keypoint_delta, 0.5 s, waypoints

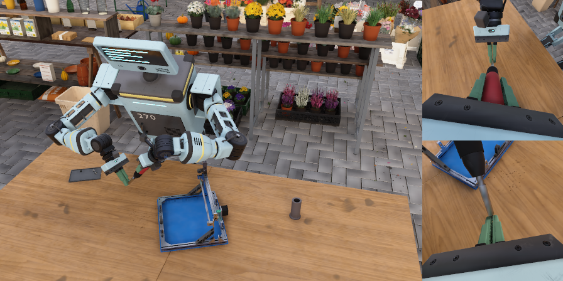R -393 1123 1464, 51 78 -36, -59 1 -81, 3. L -301 1000 1398, -53 76 38, 72 17 67, 31. Base. Camera 1190, -1 53 85, 100 2 0

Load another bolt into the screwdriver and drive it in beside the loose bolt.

R501499500498498496503498503 L502502502480499474520500528
